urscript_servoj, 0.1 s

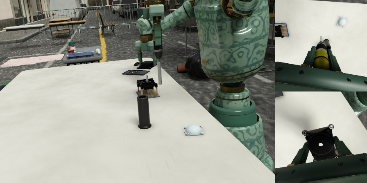R joints 70 23 -68 108 116 -135 68, 440 -70 110, 0 0 -100, -85 52 0, 67. L joints 128 68 -105 97 144 -123 61, 481 409 292, 1 0 -100, 18 98 0, 31. Torso joints 270. Base. Camera 680 1366 428, -11 -95 -31, -99 14 -8
servoj([1.2275, 0.3928, -1.1849, 1.8886, 2.0244, -2.3561, 1.1940]) # right
rq_move(99) # right
servoj([2.2326, 1.1824, -1.8310, 1.6911, 2.5113, -2.1475, 1.0698]) # left
rq_move(183) # left
set_torso([0.270])
set_base([0.000, 0.000, 0.0000])

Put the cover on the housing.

servoj([1.2488, 0.3409, -1.1607, 1.8719, 2.1005, -2.4391, 0.9514]) # right
rq_move(123) # right
rq_move(206) # left
